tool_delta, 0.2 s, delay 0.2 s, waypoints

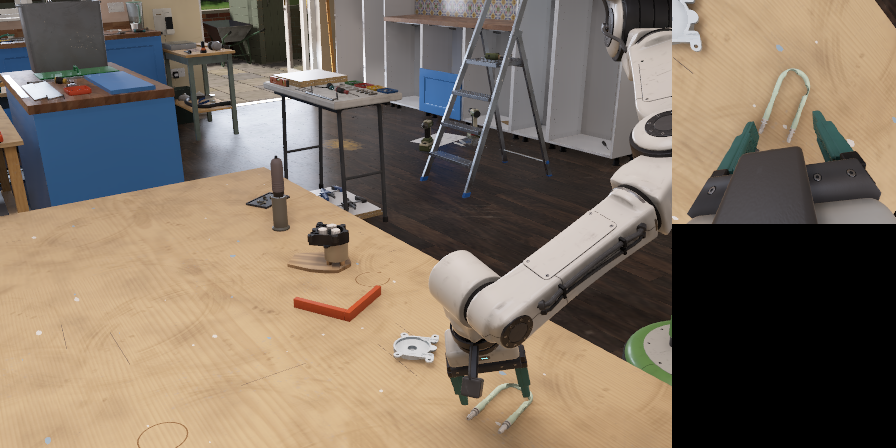R 209 591 840, 27 91 31, 96 -23 -16, 78. Base. Camera 645, -1 36 93, 100 4 0

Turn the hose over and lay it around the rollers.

R494497509498506556500 B500500500
